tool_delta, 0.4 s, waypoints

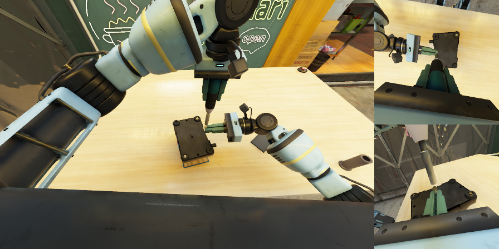R 83 415 291, -98 20 4, 4 -1 100, 4. L 74 247 294, 1 100 0, -100 1 4, 31. Base. Camera 578, 0 80 60, 100 0 0

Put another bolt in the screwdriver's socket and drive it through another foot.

R500500500500500500496 L502501507500500500469 B500500500
